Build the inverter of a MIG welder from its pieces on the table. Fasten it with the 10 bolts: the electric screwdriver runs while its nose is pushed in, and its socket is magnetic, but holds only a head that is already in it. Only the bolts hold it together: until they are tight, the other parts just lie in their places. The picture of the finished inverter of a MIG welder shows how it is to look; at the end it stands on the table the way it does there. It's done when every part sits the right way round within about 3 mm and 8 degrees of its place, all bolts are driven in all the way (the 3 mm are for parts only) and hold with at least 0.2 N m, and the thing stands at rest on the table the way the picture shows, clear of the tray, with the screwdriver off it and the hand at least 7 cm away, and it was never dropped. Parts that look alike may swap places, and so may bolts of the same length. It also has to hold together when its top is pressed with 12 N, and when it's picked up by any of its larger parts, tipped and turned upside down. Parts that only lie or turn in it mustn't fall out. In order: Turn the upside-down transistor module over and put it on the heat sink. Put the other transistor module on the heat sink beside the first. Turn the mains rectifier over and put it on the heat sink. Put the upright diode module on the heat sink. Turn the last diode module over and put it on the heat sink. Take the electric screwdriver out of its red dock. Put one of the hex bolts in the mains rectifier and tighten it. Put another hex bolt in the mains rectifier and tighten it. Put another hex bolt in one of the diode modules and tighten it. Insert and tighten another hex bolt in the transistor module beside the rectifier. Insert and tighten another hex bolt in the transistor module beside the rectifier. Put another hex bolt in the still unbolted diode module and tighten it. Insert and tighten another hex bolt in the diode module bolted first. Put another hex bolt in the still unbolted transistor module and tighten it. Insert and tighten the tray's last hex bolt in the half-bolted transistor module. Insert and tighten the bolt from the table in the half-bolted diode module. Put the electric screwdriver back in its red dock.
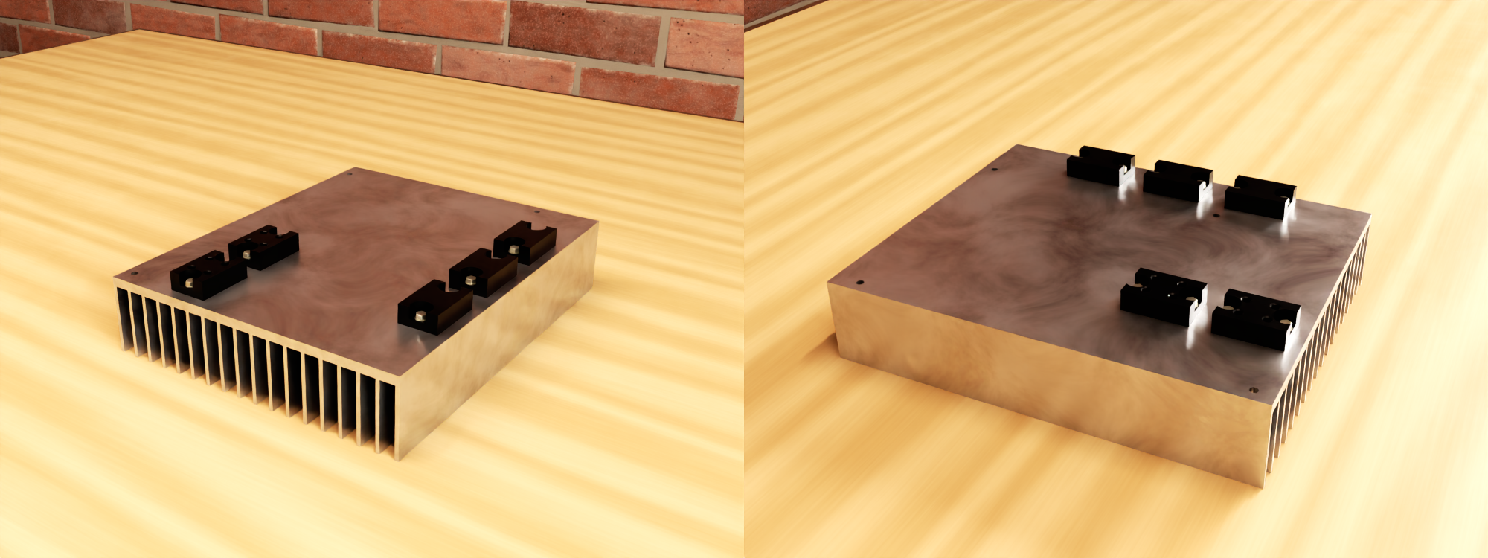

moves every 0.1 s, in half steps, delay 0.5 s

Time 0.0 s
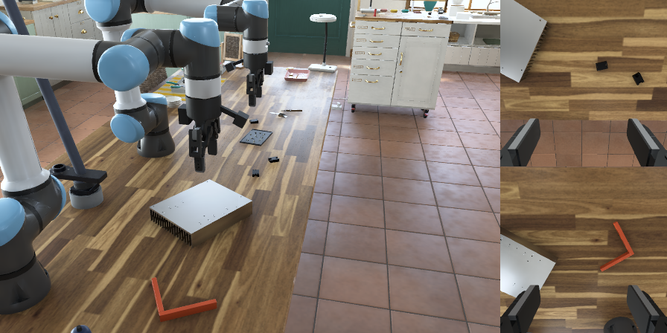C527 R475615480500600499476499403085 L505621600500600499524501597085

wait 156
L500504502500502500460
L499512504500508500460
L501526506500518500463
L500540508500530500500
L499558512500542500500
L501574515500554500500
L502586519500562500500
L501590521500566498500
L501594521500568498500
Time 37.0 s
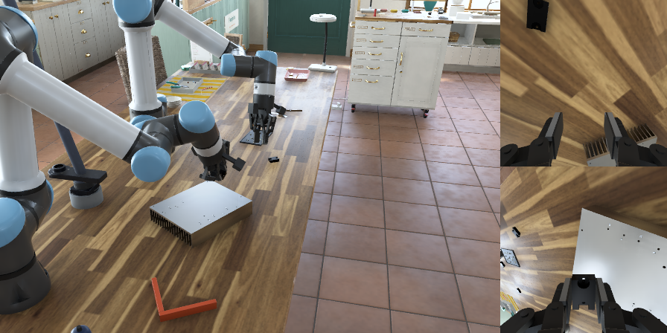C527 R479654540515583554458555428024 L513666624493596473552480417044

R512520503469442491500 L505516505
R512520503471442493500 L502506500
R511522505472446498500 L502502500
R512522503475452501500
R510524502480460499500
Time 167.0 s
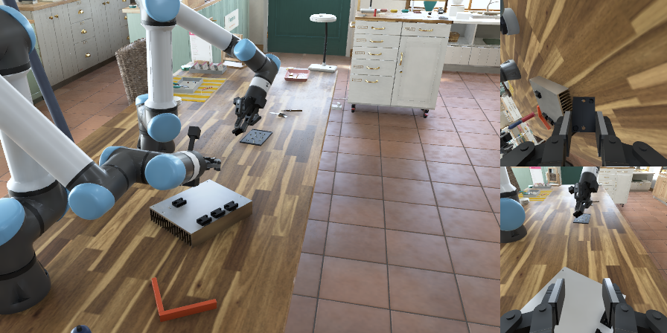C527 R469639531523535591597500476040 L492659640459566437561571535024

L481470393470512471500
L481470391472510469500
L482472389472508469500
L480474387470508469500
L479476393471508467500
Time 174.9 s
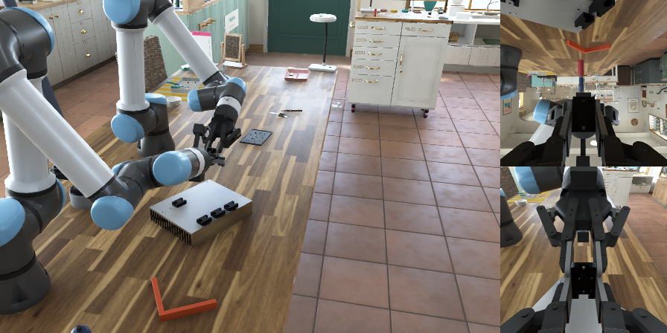C527 R472642542523534591597498476024 L474639549478534409597499476024

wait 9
L498500500500500500516
hold
hold
hold
hold
hold
L502500502
L502496509
R498500498 L504492519
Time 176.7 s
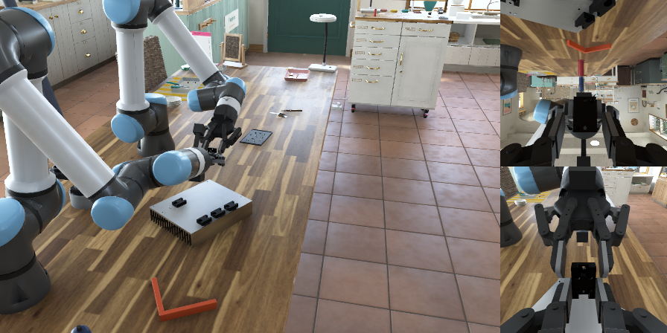C527 R472642542524534591597498476024 L473639549478534409597499476040

R498498491 L511490535502500502500
R493498484495500503500 L517492553507498506471
R484502482488502510500 L524494573514494509500
R473512484478504517500 L527500588522492513500
R461524489466508523500 L527510596527490516500
R452532493459510528500 L525518600532488520500
R446538494452514532500 L524522602534486522500
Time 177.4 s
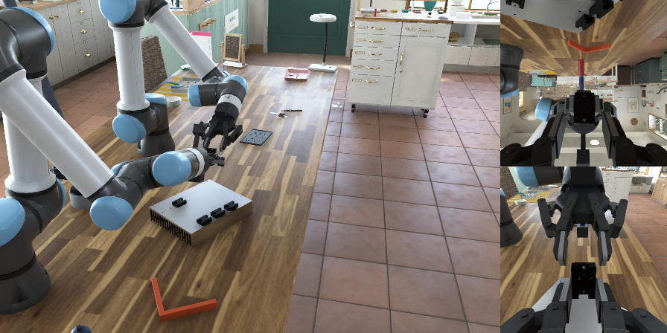C527 R472642541524534591597498475024 L475638553477534409597500476040

R442544493447516535500 L526522604536482522500
R444544495445518533500 L530524601536482521500
R441544497444520530500 L534524602536480521500
R441542497442522528500 L532524604534478520500
R443540497445524525500 L528524605535478518500
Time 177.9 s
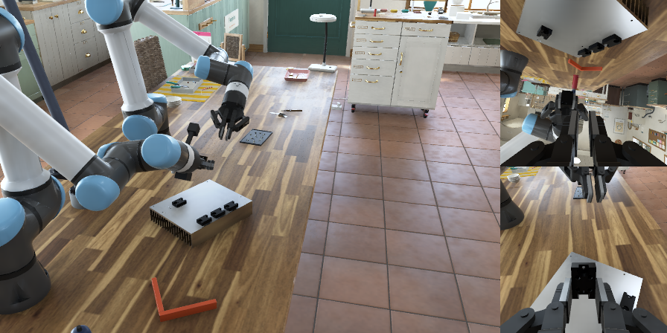C527 R463646538521557580595508469024 L482640577480547414598517486011

R448544496446524521500 L529526607535478516500
R454548496453520518500 L529528607534476514500
R466546496464516512500 L530528605534474514500
R476542499476510507500 L532526606534472514500
R489532502489504504500 L532524604532472511500
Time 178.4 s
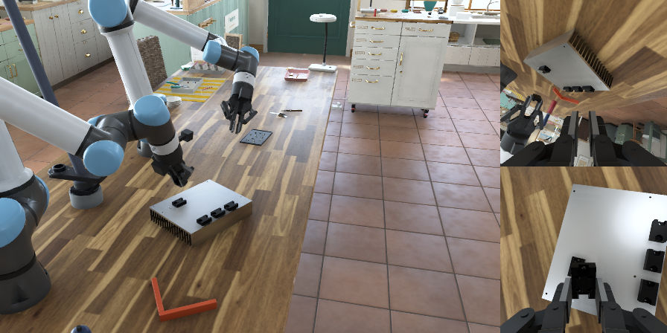C527 R448658536510591540583514446024 L490646605484567428592536513011

R498520502 L532524604533470509500
R500508500 L532522604533470507500
L534520602532470505500
L533522606532468505500
L531522607532468503500
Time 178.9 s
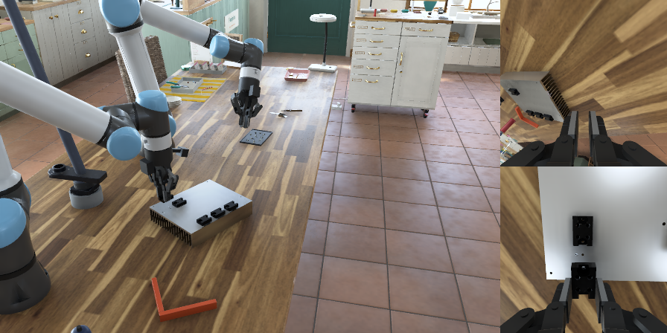C527 R437670535500600502571501430024 L497653633488584447580540545011

L527520607531468501500
L528518605531466501500
L530520601529466498500
L530520593527470498500
L526518578521476497500
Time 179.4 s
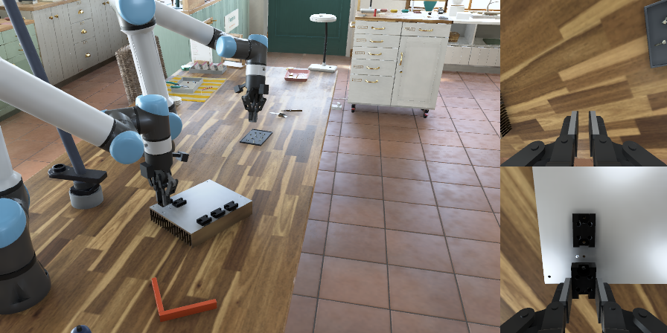C527 R437672535500600501571501429024 L506659662493595468560529574011

L520512558517482496500
L514508538513486497500
L507506522509492498500
hold
L502500502502498498500
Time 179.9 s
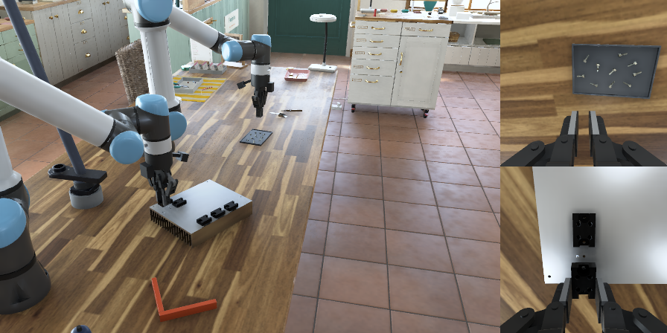C527 R437672535500600501571501429024 L513664689498600491534510593011

hold
hold
hold
hold
hold
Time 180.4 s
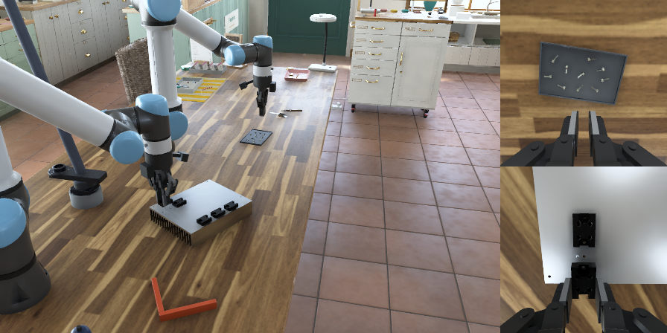C527 R437672535500600501571501429024 L516666698500600499525501597011

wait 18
R500504502
R500510502498500500500
R500516500
R502520498500500502500
R502520498
R500514500
R500510502
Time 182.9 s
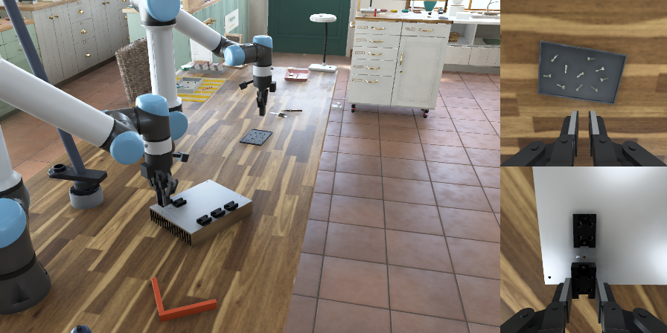C527 R437673536500600501571501429024 L516666698501600500524500597011

R500508502
R500508500
R500506500
hold
R500506500
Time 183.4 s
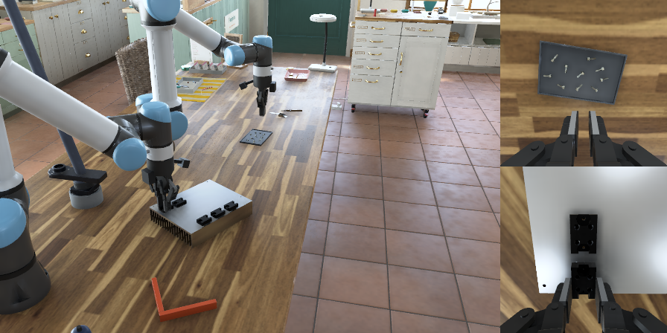C527 R437678535499600500571501429024 L516666698501600500524500597011

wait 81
R500506500500500500515 L500502500
R500506500500500500512 L497508497500502500500
L492518492500506498500
L486528489500508498500
R500494500 L481538485498510498500
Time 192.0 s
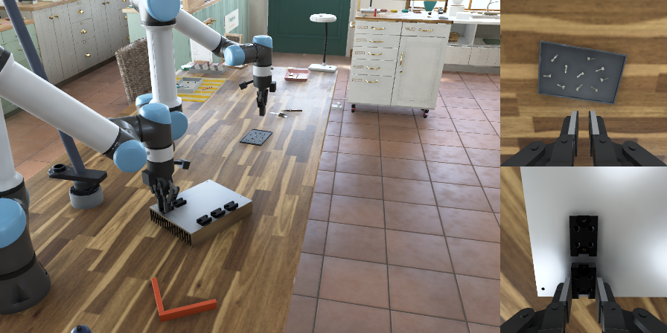C527 R437679536499600500571501429024 L516666698501600500524500597011

R500488500 L475548484498514498500
R500478498 L472550486499514496500
R498464489500502500500 L476544486499512496500
R498452473500506500525 L484534488499510496500
R500450447498512502500 L490522492500508498500
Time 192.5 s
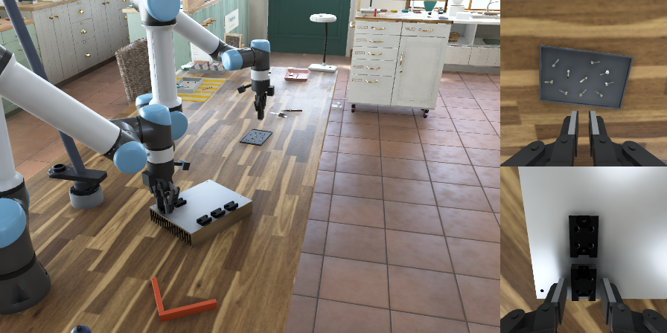C527 R437679536499600500571501429036 L514671696502600500528500596011

R499452422498516502500 L493512494
R494458406500518500500 L497506497
R492464400500518500500
R492468400498520502500
R492468398496520501500
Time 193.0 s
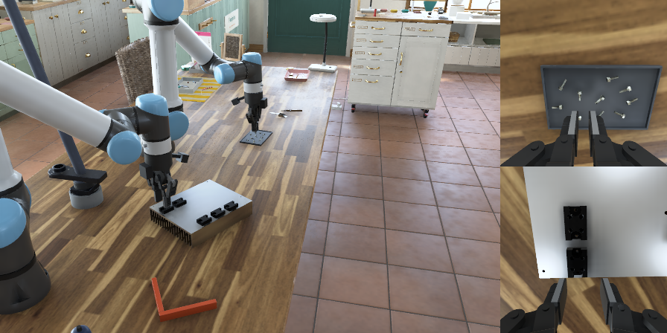C527 R437670531499600500568501427044 L508682692505600498539500592011

R490470397496520501500
R490472397498520502500
R493470396498520502500
R495470396498520502500
R494470398498520502500
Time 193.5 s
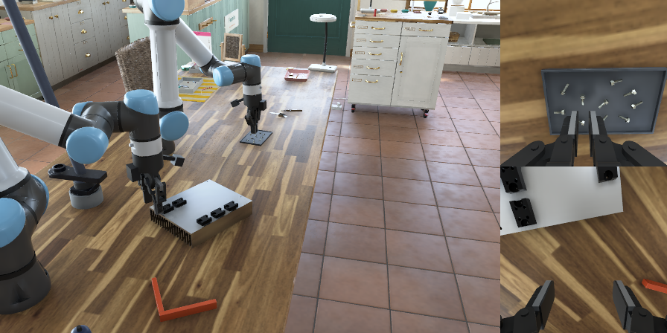C527 R435660505500600501554501416061 L507683692505600498540500592011

R494470400496522501500
R495470405496520501500
R497472405498520502500
R499474403498520502500
R500476402498520502500
